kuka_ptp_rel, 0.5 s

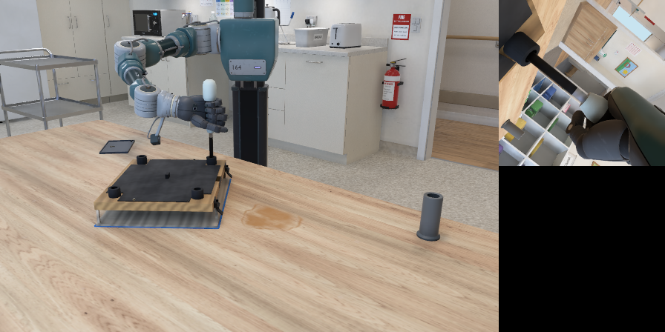R joints 83 30 -101 62 -1 58 -15, 664 42 183, 58 81 -10, -82 56 -14, 0, tips 35 64 103, 20 38 67, 5 37 67, -9 33 63, -22 32 59. Torso joints 615. Base. Camera 1824 274 472, -94 -14 -32, -14 99 -1

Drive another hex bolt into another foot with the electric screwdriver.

PTP_REL {A1 -0.41, A2 -0.23, A3 0.07, A4 -0.54, A5 -0.04, A6 0.24, A7 -0.28}
